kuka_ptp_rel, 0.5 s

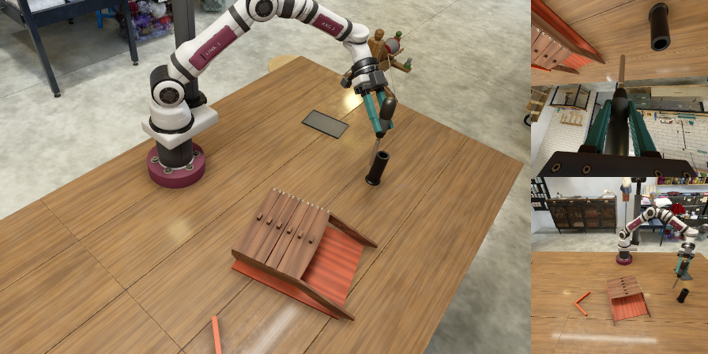R joints -56 42 74 -81 80 80, 452 324 250, 72 -33 -60, 39 92 -4, 29. Camera 682 -484 829, -41 56 -72, 75 65 8

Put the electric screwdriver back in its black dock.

PTP_REL {A1 0.11, A2 5.13, A3 -13.45, A4 11.41, A5 -5.75, A6 -13.96}
GRIP(0.0)
